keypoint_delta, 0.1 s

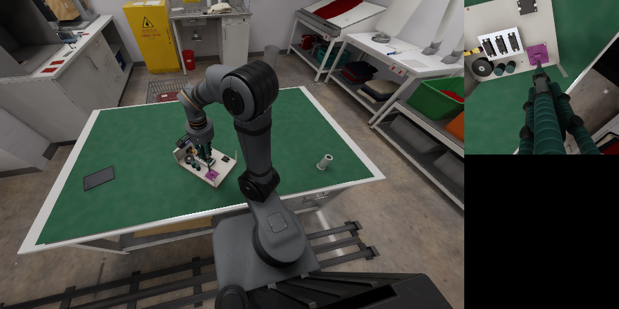R -117 573 416, 1 100 -1, 100 -1 -6, 30. Base. Camera 766, 0 80 60, 100 0 0

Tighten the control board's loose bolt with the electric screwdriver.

R475511495528500499469501502
